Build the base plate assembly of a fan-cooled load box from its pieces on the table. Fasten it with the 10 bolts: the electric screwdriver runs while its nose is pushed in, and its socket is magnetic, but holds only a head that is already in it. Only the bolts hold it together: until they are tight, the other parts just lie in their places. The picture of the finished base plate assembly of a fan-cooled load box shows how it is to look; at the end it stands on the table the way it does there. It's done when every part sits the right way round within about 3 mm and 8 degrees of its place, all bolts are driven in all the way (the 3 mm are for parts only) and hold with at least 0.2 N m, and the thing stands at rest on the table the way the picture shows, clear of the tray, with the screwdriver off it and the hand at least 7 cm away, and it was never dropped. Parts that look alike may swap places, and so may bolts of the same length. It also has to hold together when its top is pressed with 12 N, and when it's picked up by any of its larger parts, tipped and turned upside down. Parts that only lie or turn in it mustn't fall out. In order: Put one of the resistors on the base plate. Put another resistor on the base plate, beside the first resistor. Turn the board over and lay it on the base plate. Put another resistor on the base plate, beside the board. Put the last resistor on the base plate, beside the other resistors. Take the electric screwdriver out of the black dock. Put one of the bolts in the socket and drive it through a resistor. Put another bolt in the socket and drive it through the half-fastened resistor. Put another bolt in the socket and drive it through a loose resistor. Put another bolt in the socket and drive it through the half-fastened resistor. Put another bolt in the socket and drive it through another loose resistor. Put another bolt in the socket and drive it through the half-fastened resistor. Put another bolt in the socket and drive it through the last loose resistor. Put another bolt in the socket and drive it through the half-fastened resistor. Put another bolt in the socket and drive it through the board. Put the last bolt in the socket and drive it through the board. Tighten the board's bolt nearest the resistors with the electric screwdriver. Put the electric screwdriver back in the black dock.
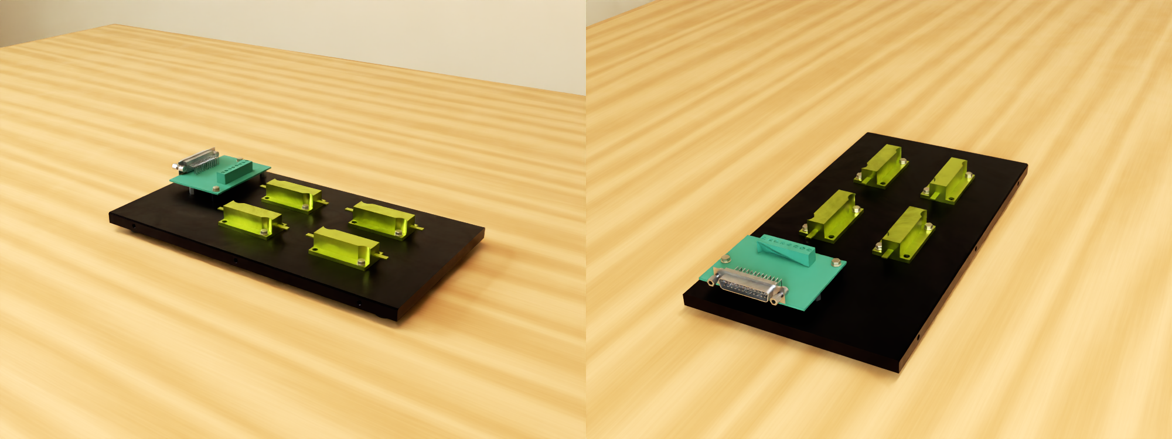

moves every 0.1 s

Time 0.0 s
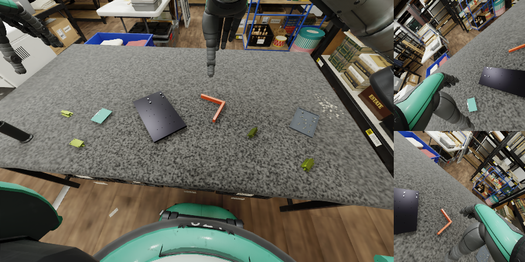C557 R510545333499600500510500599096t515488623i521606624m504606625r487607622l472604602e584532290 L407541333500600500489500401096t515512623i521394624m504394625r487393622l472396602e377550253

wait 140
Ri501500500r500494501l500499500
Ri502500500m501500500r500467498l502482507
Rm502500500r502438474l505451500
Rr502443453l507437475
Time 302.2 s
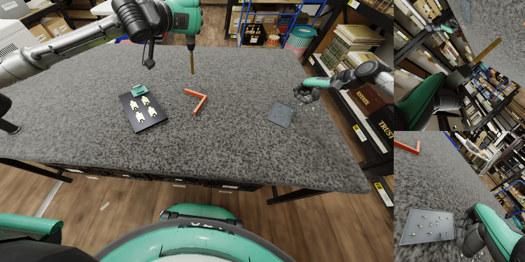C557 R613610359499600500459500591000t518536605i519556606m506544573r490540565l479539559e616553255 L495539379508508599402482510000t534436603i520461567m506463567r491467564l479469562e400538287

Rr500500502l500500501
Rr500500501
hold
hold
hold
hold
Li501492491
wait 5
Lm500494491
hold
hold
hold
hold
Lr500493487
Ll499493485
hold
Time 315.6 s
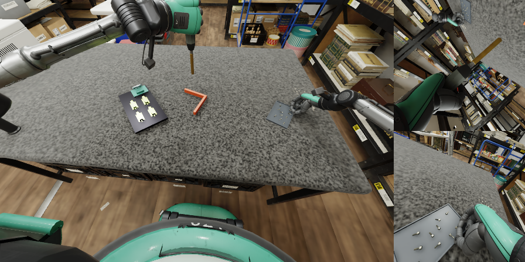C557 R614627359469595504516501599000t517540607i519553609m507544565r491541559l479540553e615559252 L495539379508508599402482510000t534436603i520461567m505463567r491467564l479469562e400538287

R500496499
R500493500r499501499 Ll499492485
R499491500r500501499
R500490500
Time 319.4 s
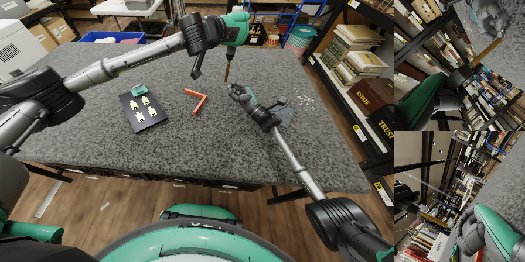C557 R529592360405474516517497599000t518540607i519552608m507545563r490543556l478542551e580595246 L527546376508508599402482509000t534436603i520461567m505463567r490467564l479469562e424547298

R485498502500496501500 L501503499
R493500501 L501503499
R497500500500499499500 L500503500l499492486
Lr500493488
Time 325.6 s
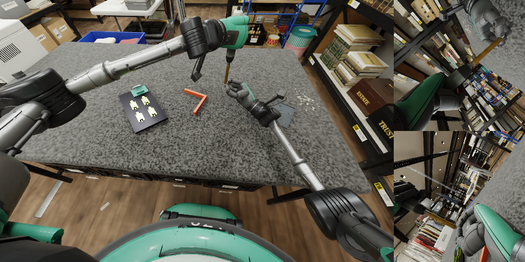C557 R526589360404474506507497600000t517540607i519552608m507545563r490543556l478542551e580593251 L528548376508508599402481510000t534436603i520461567m506462567r491467564l479469562e424548298

hold
hold
hold
R500501499
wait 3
Lm499493491
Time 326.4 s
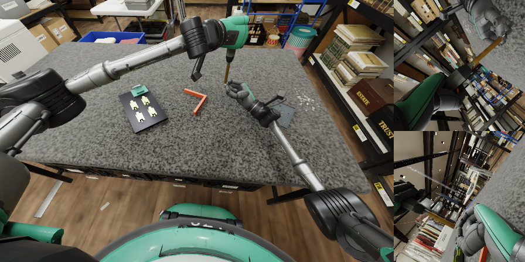C557 R526590360404474506507497600000t517540607i519552608m507545563r490543556l478542551e580593251 L527548376508508599402481510000t534436603i520461567m506462567r491467564l479469562e424548298

Ri501496498
hold
R499500500t502506496
R499501500
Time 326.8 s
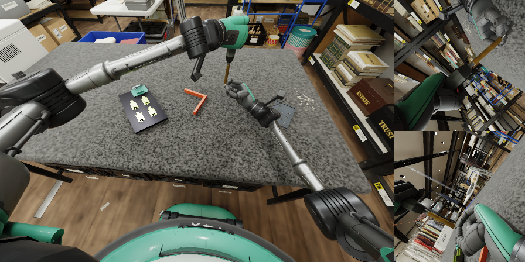C557 R526590360404474506507497600000t518540607i519553609m507545563r490543556l478542551e579593251 L527548376508508599402481510000t534436603i520461567m505462567r491467564l479469562e424548298

R499503500
R500504499
R500504499
hold
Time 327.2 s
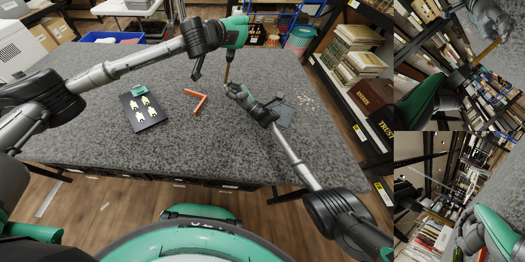C557 R526591360404474506507497600000t518540607i519553609m507545563r490543556l478542551e579593251 L527548376508508599402481510000t534436603i520461567m505462567r491467564l479469562e424548298

hold
hold
hold
hold
Lm500494491
hold
hold
hold
hold
Rt501505497 Ll500492485
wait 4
Ll499492486
Li501492491
hold
R500499500500499500500
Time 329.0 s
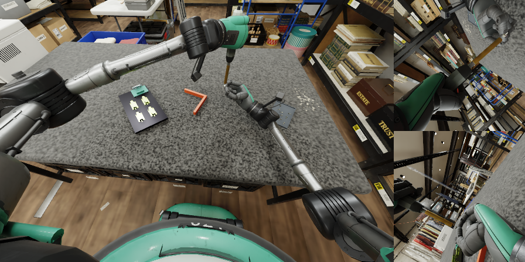C557 R526592360404474506507497600000t518540607i519553609m507545563r490543556l478542551e579593251 L527548376508508599402481510000t534436603i520461567m505463567r491467564l479469562e424548298

R500499500500493500500 Lm500493492
R500498501500487500500
R500498502500484500500
R499499502500484500500
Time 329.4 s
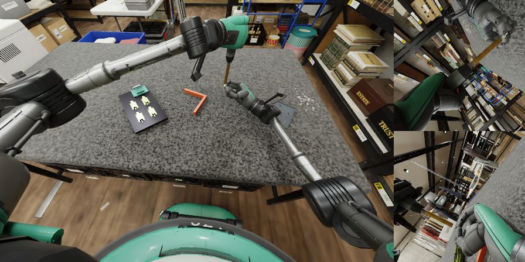C557 R526591360404474492493497600000t518540607i519553609m507545563r490543556l478542551e579589258 L528548376508508599402481510000t534436603i520461567m506462567r491467564l479469562e424548298

R499499501500483499500
R499498500501484499500
R500498500501490500500
R500499499500496500500
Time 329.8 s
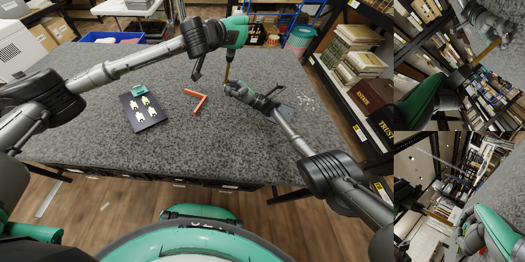C557 R526591360407474473473497596000t518540607i519553609m507545563r490543556l478542551e575580270 L527548376508508599402481510000t534436603i520461567m506462567r491467564l479469562e424548298

R500500499
Ri500495497
hold
Ri501495497
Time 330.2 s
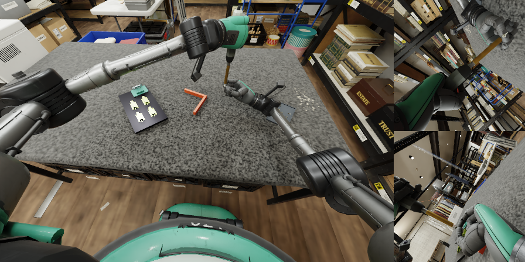C557 R526591360407474473472497596000t518540607i519553608m507545563r490543556l478542551e575580270 L527548376508508599402481510000t534436603i520461567m506462567r491467564l479469562e424548298

hold
hold
hold
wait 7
Lr499493487
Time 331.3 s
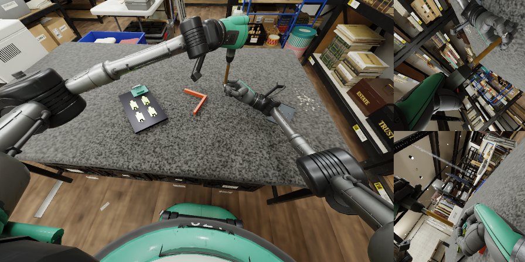C557 R526591360407474473472497596000t518540607i519552608m507545563r490543556l478542551e575580270 L527548376508508599402481510000t534436603i520461567m506462567r491467564l479469562e424548298

R500497500500503500500
R501494500500506500500
R501493499500506500500
R500494499 Lm499494491
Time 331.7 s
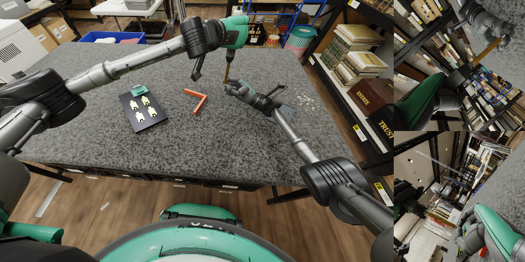C557 R526589360406474479479497598000t518540607i519552608m507545563r490543556l478542551e577583266 L528548376508508599402481510000t534436603i520461566m506463567r491467563l479469562e424548298

R500496500
R500497500
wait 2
Lr499493488
R499498500
Lm500493491
Li500491491
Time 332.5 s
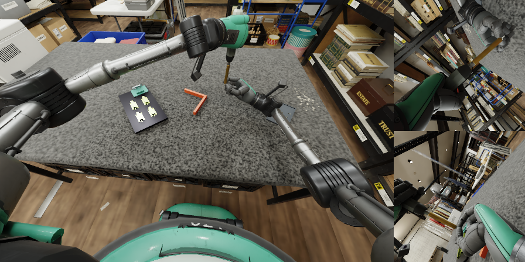C557 R526589360406474479479497598000t518540607i519552608m507545563r490543556l478542551e577584265 L527547376508508599402481510000t534436603i520461567m505463567r491467564l479469562e424548298

R500498500
R501499501
R501499502
R500499502 Li501492491
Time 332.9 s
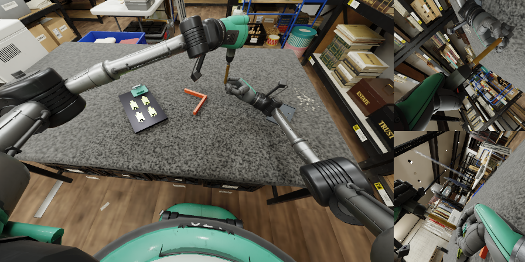C557 R526589361406474479479497598000t518540606i519553609m507545563r490543556l478542551e577583266 L527548376508508599402481510000t534436603i520461567m505463567r491467564l479469562e424548298

R498499500500498500500
R498500498500497500500
R499500497500497499500
R501501498500498499500 Lm500493492
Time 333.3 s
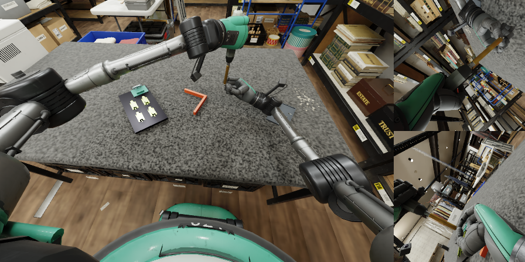C557 R526589360406474476476497597000t518540606i519553609m507545563r490543556l478542551e577582267 L527548376508508599402481510000t534436603i520461567m505463567r491467564l479469562e424548298

R501501499500498500500
R501501500500497500500
R500500501500497500500
R499499501500497500500
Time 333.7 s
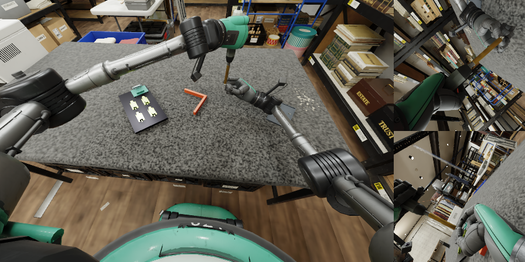C557 R526589360407474473472497596000t518540606i519553609m507545563r490543556l478542551e576580270 L527548376508508599402481510000t534436603i520461567m505462567r491467564l479469562e424548298

R498498501
R499498500500498500500
R499499499500497500500
R499499499501497500500
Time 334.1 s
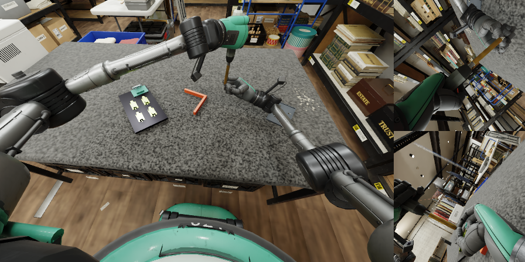C557 R526589360409474469469497595000t518540606i519553609m507545563r490543556l478542551e574578272 L527548376508508599402481510000t534436603i520461567m505462567r491467564l479469562e424548298

R499499499501497500500
R500499499t502505498
R501499499500498500500
hold
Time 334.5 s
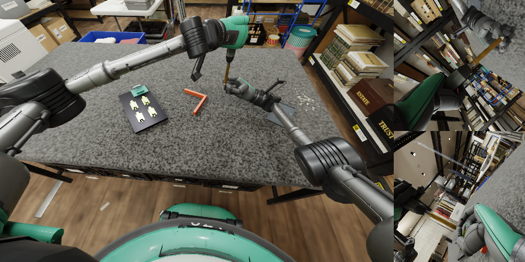C557 R526589360409474466466497594000t518540607i519553609m507545563r490543556l478542551e573576275 L528548376508508599402481510000t534436603i520461567m505462567r491467564l479469562e424548298

R500500500i501495496
R499501500
R499502500
Lm500494491
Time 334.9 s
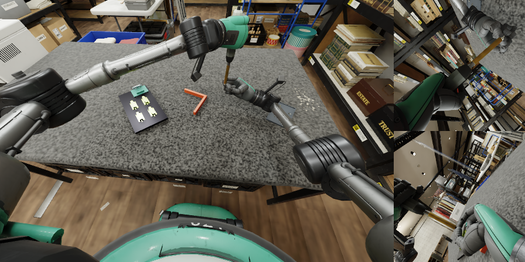C557 R526589360410474466466497594000t519540607i519552608m507545563r490543556l478542551e572574276 L527548376508508599402481510000t534436603i520461567m505462567r491467564l479469562e424548298

Rt500505497i501495497
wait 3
Li501492490
R500500499
hold
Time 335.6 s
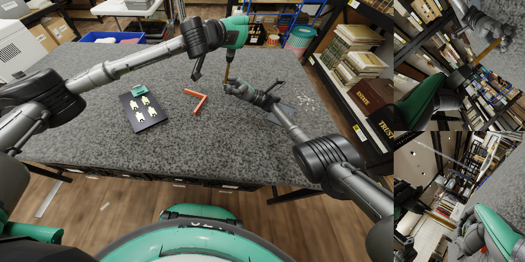C557 R526589360410474466466497594000t519540607i519552608m507545563r490543556l478542551e571574276 L527548376508508599402481510000t534436603i520461566m506463567r491467563l479469562e424548298

R500501499
Ll499492486
hold
R500499500
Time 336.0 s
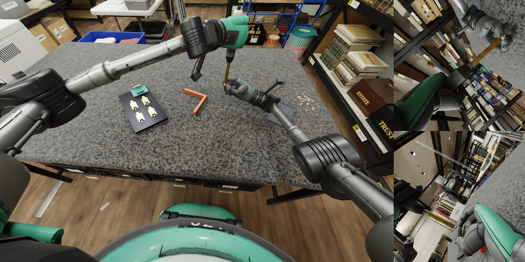C557 R526590360410474466466497594000t519540607i519552608m507545563r490543556l478542551e571574276 L527548376508508599402481510000t534436603i520461566m506463567r491467563l479469562e424548298

hold
hold
Rt499505497
Lr499492489
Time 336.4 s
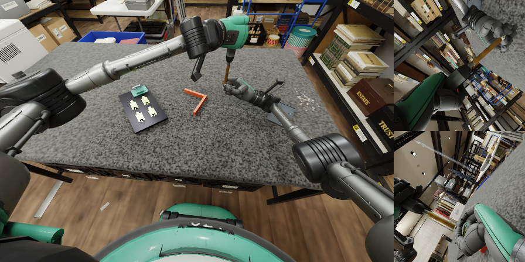C557 R526590360410474466466497594000t519540607i519552608m507545563r490543556l478542551e571574276 L527548376508508599402481510000t534436603i520461566m506463567r491467563l479469562e424548298

R500501499
R501502499 Li501492491
R500504500 Lm499493492
R500504500
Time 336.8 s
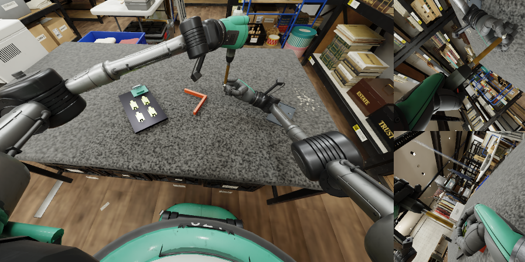C557 R526591360410474466466497594000t518540607i519553608m507545563r490543556l478542551e570573277 L527548376508508599402481510000t534436603i520461567m505463567r491467564l479469562e424548298

hold
R500501499
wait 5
Lm500493491r500493488
hold
hold
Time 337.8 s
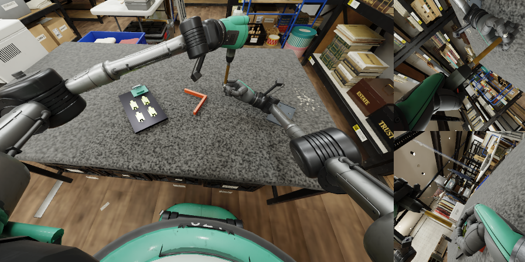C557 R526592360410474466466497594000t518540607i519553608m507545563r490543556l478542551e569572278 L527548376508508599402481510000t534436603i520461567m505462567r491467564l479469562e424548298

Lr499493488
hold
hold
hold
Li500492491
hold
hold
hold
hold
Ll500492486
hold
hold
hold
Ll499492486
hold
hold
hold
Li501492491r499493487
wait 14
Ri501495498 Lr498493488
Lm500494491
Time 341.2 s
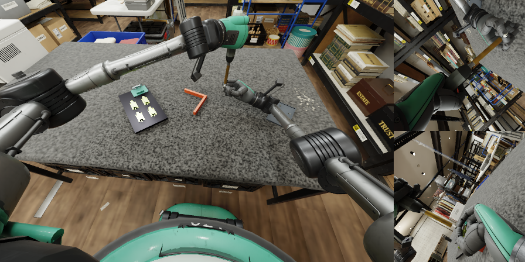C557 R526592360410474466466497594000t518540607i519553609m507545563r490543556l478542551e569572278 L527548376508508599402481510000t534436603i520461567m505462567r490467564l479469562e424548298

hold
Rt500506496
Lr499493488
hold
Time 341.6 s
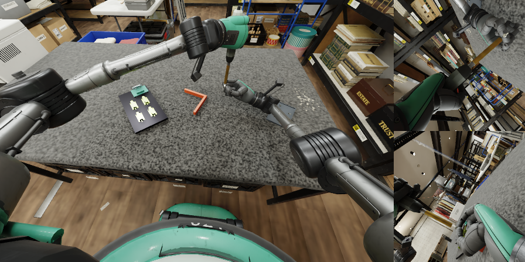C557 R526592360410474466466497594000t517540607i519553609m507545563r490543556l478542551e569572278 L527548376508508599402481510000t534436603i520461567m506463567r490467564l479469562e424548298

hold
hold
Ri501495497
Rt501505497
hold
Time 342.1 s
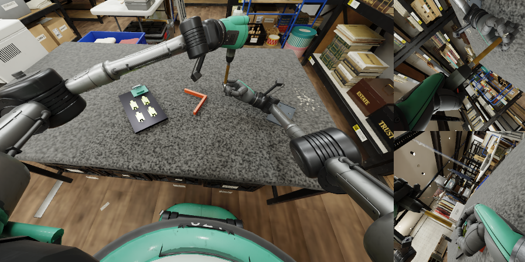C557 R526592360410474466466497594000t517541606i520553609m507545563r490543556l478542551e569572278 L527548376508508599402481510000t534436603i520461567m506463567r490467564l479469562e424548298

Lr500493488
Li501492490
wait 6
Lr499493488
Li501492491m500493492l499492487
Ri500495496
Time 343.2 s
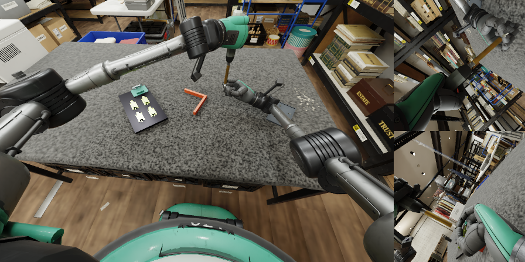C557 R526592360410474466466497594000t517541606i520552609m507545563r490543556l478542551e569572278 L527548376508508599402481510000t534436603i520461566m506463567r491467564l479469562e424548298

hold
hold
Ri501495497
hold
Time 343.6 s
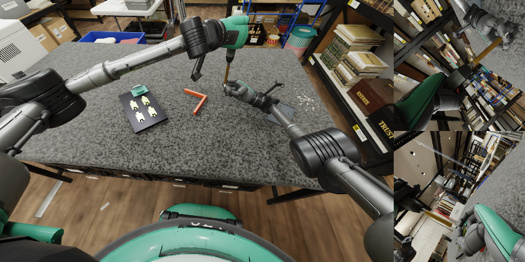C557 R526592360410474466466497594000t517540607i519552608m507545563r490543556l478542551e569572278 L527548376508508599402481510000t535436603i520461566m506462567r491467564l479469562e424548298

hold
hold
hold
Li500492491r498493488l499492486
hold
Lm499493491
hold
hold
hold
Lr499493488
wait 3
Lr500492488
hold
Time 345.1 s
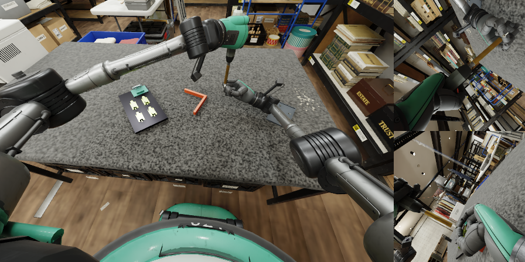C557 R526592360410474466466497594000t517540607i519552608m507545563r490543556l478542551e569572278 L527548376508508599402481510000t534436603i520461567m505462567r491467564l479469562e424548298

Rt502505497
Li501492491
hold
Lm500494491
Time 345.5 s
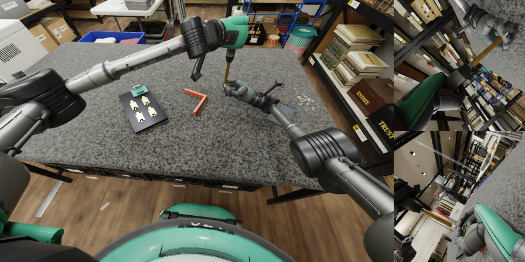C557 R526592360410474466466497594000t518540607i519552608m507545563r490543556l478542551e569572278 L527548376508508599402481510000t534436603i520461567m505462567r491467564l479469562e424548298

hold
hold
hold
hold
hold
Lr499493488
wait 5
Lr498493489
hold
hold
hold
Rt500505497
Lm500493492
Lr499493488
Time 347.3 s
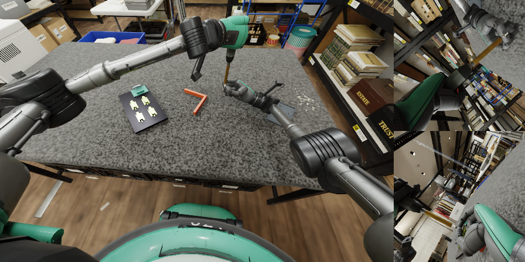C557 R526592360410474466466497594000t518540607i519552608m507545563r490543556l478542551e569572278 L527548376508508599402481510000t535436603i520461567m505463567r490467564l479469562e424548298

hold
hold
Li501492490
Lr500493488
hold
Ll499492485
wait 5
Lm500494491
Lr499493488
hold
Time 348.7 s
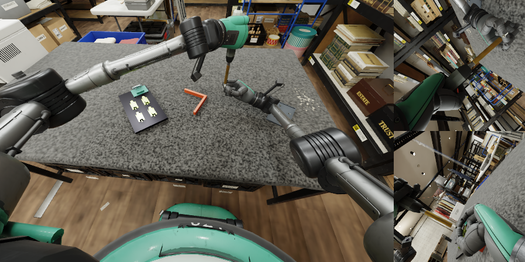C557 R526592360410474466466497594000t518540607i519552608m507545563r490543556l478542551e569572278 L527548376508508599402481510000t534436603i520461566m506463567r490467564l479469562e424548298

hold
Ll500492486
hold
hold
hold
Ll499492486
hold
hold
Li500492491r498493488
hold
Lm499493492
hold
Li501492491
Lr499493488
hold
hold
hold
Lr500493488
hold
hold
Lm500493491
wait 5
Rt500506497 Lr499493488
hold
